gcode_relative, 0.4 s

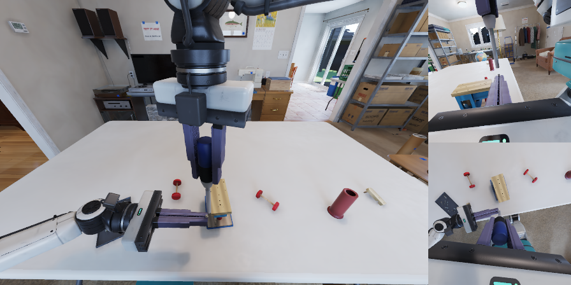R 360 14 297, 0 -1 -100, -35 -94 1, 30. L 360 29 133, 3 -99 -11, -100 -3 0, 2. Base. Camera 159 0 497, 84 0 -54, 0 -100 0

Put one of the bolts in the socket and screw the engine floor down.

T1 G91 G1 X0.0 Y0.0 Z0.0 A0.0 B0.0 C0.0 S0.0
T2 G91 G1 X1.0 Y-4.7 Z0.3 A0.0 B0.0 C0.0 S0.0
